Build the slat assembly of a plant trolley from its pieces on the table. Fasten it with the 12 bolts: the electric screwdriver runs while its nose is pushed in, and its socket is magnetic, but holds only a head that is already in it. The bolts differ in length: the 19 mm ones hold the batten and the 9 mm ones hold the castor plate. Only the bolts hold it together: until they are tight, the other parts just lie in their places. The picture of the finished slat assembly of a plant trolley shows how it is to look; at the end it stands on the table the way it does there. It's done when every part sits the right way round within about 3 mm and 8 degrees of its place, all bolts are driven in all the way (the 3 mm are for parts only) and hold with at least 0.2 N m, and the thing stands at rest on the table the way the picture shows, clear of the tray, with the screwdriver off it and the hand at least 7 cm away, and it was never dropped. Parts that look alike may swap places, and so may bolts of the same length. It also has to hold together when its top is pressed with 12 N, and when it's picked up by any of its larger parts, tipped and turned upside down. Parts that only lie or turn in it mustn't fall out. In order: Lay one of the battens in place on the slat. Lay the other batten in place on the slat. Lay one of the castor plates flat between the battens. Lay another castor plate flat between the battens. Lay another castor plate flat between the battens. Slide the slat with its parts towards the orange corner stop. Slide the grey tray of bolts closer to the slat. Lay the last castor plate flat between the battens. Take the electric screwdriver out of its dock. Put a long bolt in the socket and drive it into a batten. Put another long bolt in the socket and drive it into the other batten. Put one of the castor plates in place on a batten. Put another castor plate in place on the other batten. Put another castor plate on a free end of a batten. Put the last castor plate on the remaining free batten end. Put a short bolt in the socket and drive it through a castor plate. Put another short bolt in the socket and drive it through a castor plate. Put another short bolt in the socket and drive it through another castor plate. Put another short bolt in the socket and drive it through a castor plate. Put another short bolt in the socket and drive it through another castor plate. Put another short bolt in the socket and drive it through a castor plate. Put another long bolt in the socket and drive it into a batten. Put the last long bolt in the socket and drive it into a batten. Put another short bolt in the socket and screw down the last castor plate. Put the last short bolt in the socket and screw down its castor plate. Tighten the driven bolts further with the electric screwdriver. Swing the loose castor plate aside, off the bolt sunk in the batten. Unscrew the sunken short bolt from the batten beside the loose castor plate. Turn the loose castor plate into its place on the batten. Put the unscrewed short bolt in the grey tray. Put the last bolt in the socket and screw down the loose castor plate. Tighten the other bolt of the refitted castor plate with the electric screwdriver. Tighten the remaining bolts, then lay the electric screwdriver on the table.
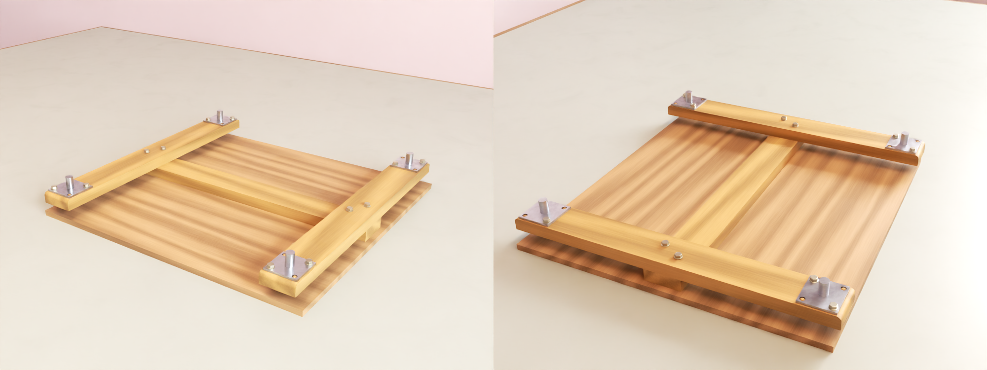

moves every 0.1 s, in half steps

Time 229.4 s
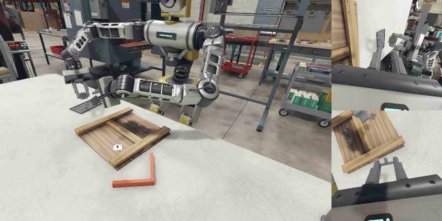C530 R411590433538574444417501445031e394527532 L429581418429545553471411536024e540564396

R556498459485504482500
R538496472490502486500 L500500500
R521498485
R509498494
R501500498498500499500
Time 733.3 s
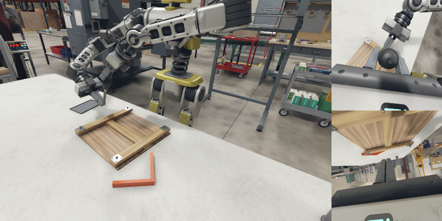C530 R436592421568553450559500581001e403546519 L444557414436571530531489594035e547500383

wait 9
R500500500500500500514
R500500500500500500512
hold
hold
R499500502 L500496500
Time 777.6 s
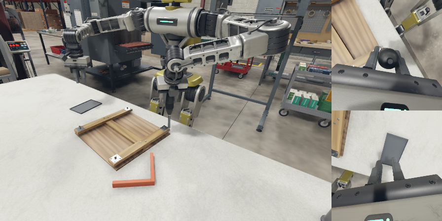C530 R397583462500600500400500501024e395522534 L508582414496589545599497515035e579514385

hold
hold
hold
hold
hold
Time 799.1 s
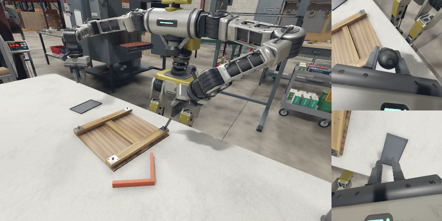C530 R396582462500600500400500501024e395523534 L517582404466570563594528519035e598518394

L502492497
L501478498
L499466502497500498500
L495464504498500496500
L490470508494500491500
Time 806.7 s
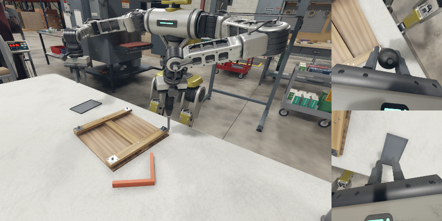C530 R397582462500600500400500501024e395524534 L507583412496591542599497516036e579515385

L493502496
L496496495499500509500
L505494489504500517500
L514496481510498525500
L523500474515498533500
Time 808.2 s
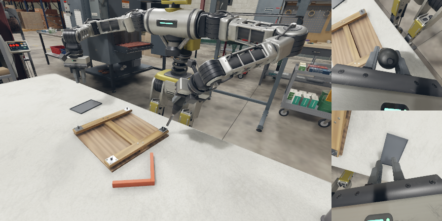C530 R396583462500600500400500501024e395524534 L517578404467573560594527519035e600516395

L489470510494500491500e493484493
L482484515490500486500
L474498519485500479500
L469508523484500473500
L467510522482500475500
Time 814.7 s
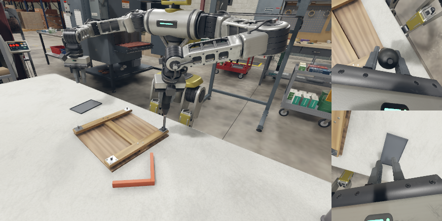C530 R396583462500600500400500501024e395524534 L504581411491590543599502516035e579514385

hold
L509522496
hold
hold
hold
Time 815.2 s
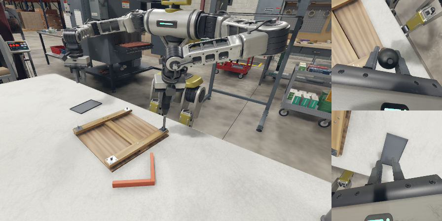C530 R396583462500600500400500501024e395524534 L504581411491590543599502516035e579514385

hold
hold
hold
hold
hold
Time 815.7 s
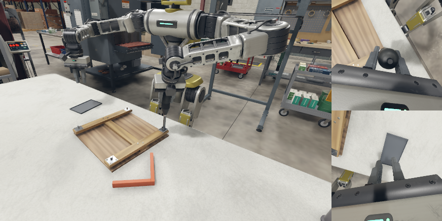C530 R396583462500600500400500501024e395524534 L504581411491590543599502516035e579514385

hold
hold
hold
hold
L509516496
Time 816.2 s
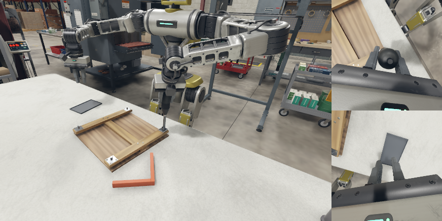C530 R396583462500600500400500501024e395524534 L504581411491590543599502516035e579514385

L512510496
L518506490500500500500
L527504484506500509500
L533506481515500518500
L538508476518500525500
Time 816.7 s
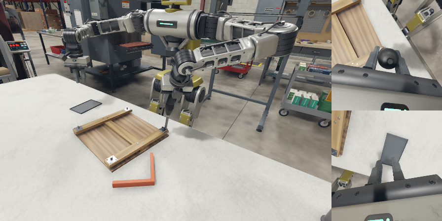C530 R396583462500600500400500501024e395524534 L509580408482584551598511516035e587515388

L538512472520500529500
L538514472519500526500
L530512478515500518500
L520508487506500509500
L511502493
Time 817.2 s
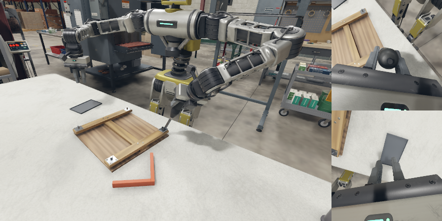C530 R396583462500600500400500501024e395524534 L516581403465571562594529520035e598518394

L507494497
L503482499
L501468503
L495462504498500499500
L491466506496500495500
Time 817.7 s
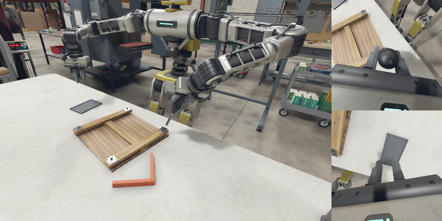C530 R396583462500600500400500501024e395524534 L516575403468573560595526519035e599516394

L484478511491500488500e484486488
L476492516488500481500
L471502520484500476500
L467508522482500475500
L470510522481500477500
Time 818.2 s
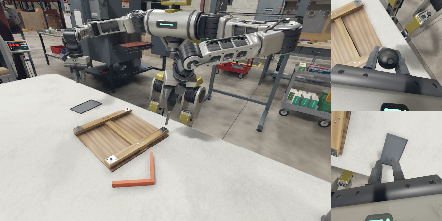C530 R396582462500600500400500501024e395525534 L509575408484586549598510516035e590514389

L475508518485500479500
L483504513489500484500
L488502509492500490500
L495500504496500495500
hold
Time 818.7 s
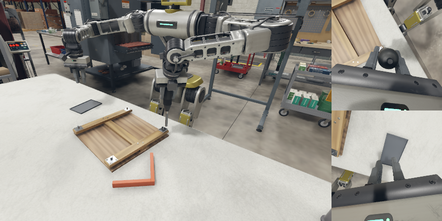C530 R396583462500600500400500501024e395525534 L506576410493591542599500516035e580513385

L500498500
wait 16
L500500500
L498506499
L498512496
L498516496
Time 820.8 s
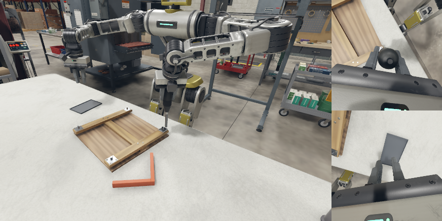C530 R396583462500600500400500501024e395525534 L506577410493591542599500516035e580513385

L499516497
L502512501
L502508501
L501508498
hold
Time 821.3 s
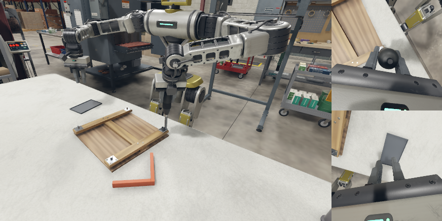C530 R396583462500600500400500501024e395525534 L505580410493591542599500516035e579514385

L503506499
L506506501
L503506502
L500506500
L501508498
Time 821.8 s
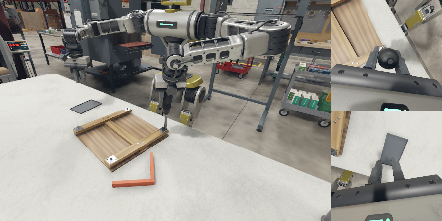C530 R396583462500600500400500501024e395525534 L505580410492590542599501516035e579515385

L506508499
hold
L503506502
hold
L504508500
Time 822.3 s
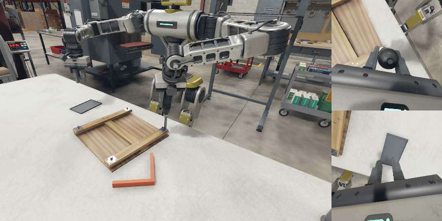C530 R396583462500600500400500501024e395525534 L505580410492590542599501516035e579515385

L506510499
L506514499
L504518498
L504522498498500496500
hold
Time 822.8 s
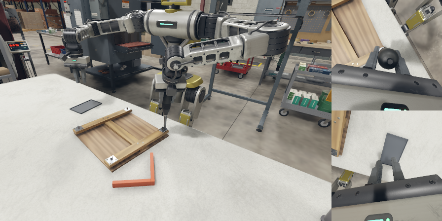C530 R396583462500600500400500501024e395525534 L505581410491590543599502516035e579515385

L508522498
L509522496
hold
hold
hold
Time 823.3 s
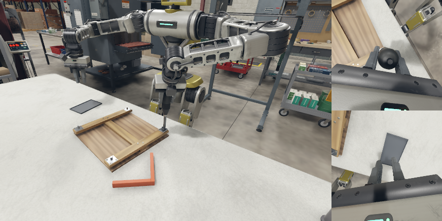C530 R396583462500600500400500501024e395525534 L505581410491590544599502516035e580515385

hold
hold
hold
hold
hold
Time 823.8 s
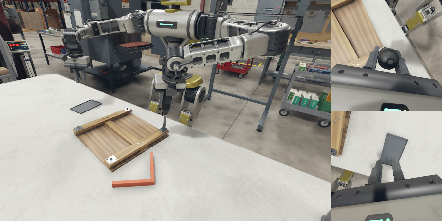C530 R396583462500600500400500501024e395525534 L505581410491590543599502516035e580515385

hold
hold
hold
hold
hold
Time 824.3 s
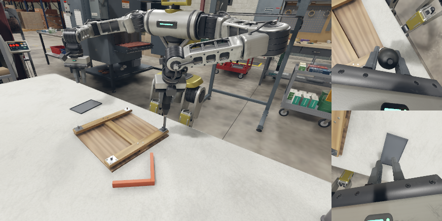C530 R396583462500600500400500501024e395525534 L505581410491590543599502516035e580515385

hold
hold
hold
hold
hold
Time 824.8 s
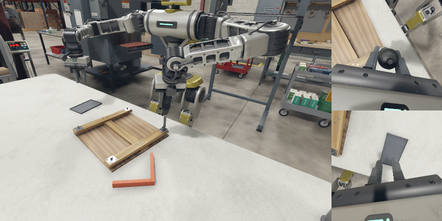C530 R396583462500600500400500501024e395525534 L505581410491590543599502516035e580515385

hold
hold
hold
hold
hold
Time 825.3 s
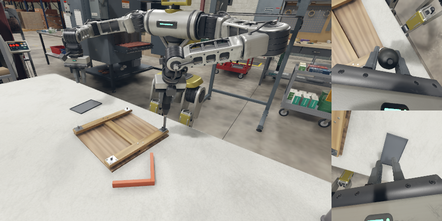C530 R396583462500600500400500501024e395525534 L505581410491590543599502516035e580515385

hold
hold
hold
hold
hold
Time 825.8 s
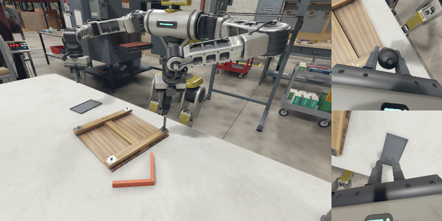C530 R396583462500600500400500501024e395525534 L505581410491590543599502516035e580515385

hold
hold
hold
hold
hold
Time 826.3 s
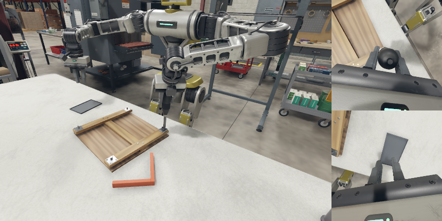C530 R396583462500600500400500501024e395525534 L505581410491590543599502516035e580515385

hold
hold
hold
hold
hold
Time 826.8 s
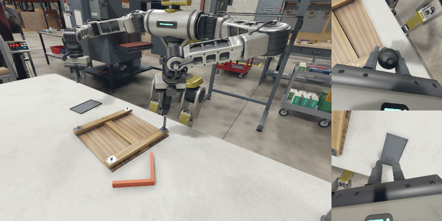C530 R396583462500600500400500501024e395525534 L505581410491590543599502516035e580515385

hold
hold
hold
hold
hold
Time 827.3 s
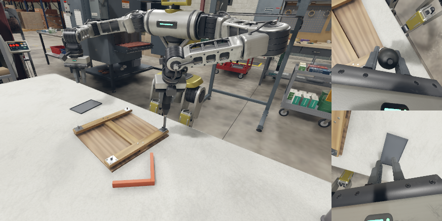C530 R396583462500600500400500501024e395525534 L505581410491590543599502516035e580515385

hold
hold
hold
hold
hold
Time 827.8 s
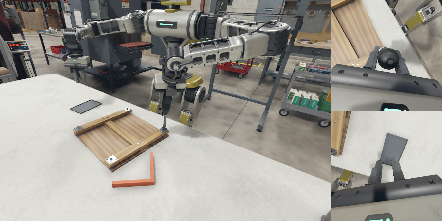C530 R396583462500600500400500501024e395525534 L505581410491590543599502516035e580515385

hold
hold
hold
hold
hold
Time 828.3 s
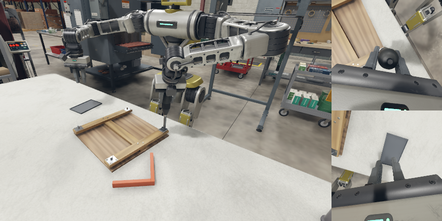C530 R396583462500600500400500501024e395525534 L505581410491590543599502516035e580515385

hold
hold
hold
hold
hold
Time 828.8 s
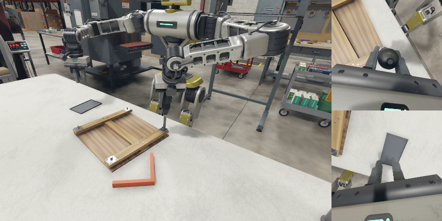C530 R396583462500600500400500501024e395525534 L505581410491590543599502516035e580515385

hold
hold
hold
hold
hold
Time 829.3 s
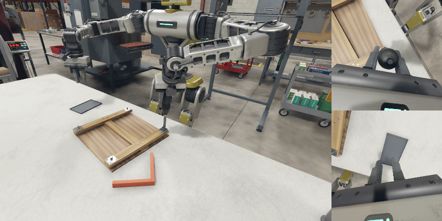C530 R396583462500600500400500501024e395525534 L505581410491590543599502516035e580515385

hold
hold
hold
hold
hold
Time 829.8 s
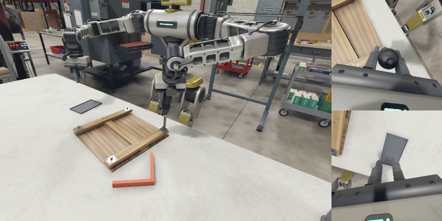C530 R396583462500600500400500501024e395525534 L505581410491590543599502516035e580515385

hold
hold
hold
hold
hold
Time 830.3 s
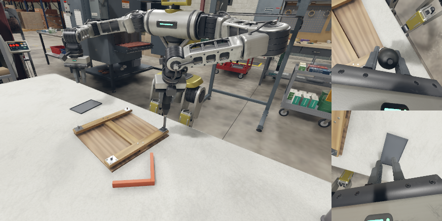C530 R396583462500600500400500501024e395525534 L505581410491590543599502516035e580515385

hold
hold
hold
hold
hold
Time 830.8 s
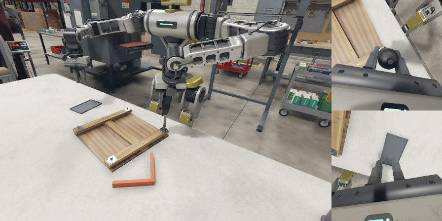C530 R396583462500600500400500501024e395525534 L505581410491590543599502516035e580515385

hold
hold
hold
hold
hold
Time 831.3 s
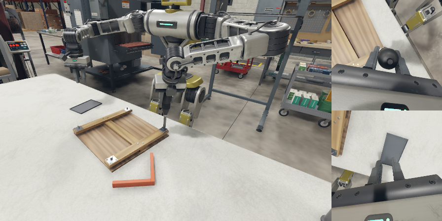C530 R396583462500600500400500501024e395525534 L505581410491590543599502516035e580515385

hold
hold
hold
hold
hold
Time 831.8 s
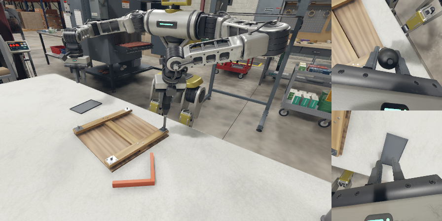C530 R396583462500600500400500501024e395525534 L505581410491590543599502516035e580515385

hold
hold
hold
hold
hold
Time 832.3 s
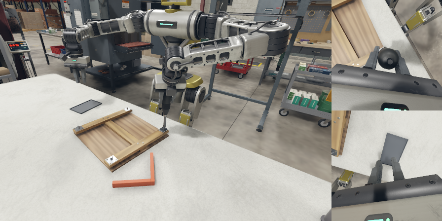C530 R396583462500600500400500501024e395525534 L505581410491590543599502516035e580515385

L509518496
L509516496
L507508497
L507502497
L506494499
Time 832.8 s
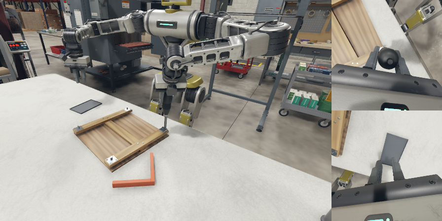C530 R396583462500600500400500501024e395525534 L505580410492590542599501516035e580515385

L504488500
L504484500
L502476501
L508476498
L515482498
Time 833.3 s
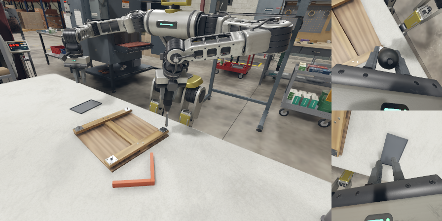C530 R396582462500600500400500501024e395525534 L506576410494591541599500516035e581513385

L519490495
L515496495
L509498496
hold
hold
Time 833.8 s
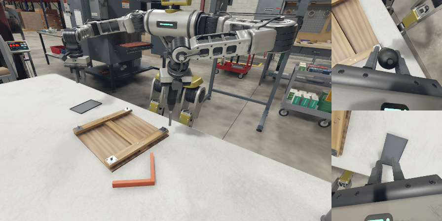C530 R396583462500600500400500501024e395525534 L510575409494591542599500516035e584513387

hold
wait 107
R504500498 L502496497500498500500
R514502492497500498500 L504494490500494500500
R532504482492496497500 L508488479500488500500
R552506469488494497500 L512480465500480500500
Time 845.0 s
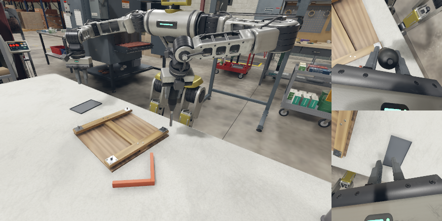C530 R400583460501600497400501500024e395525533 L510574407492591541598500520035e586513387

R570506459484492495500 L518474452500472500500e534486517
R583504450480492495500 L521470443500466500500
R591504448478492494500 L523468439500464500500
R594504447478490494500 L522468438500462500500
R592502446479490496500 L520466437500462500500
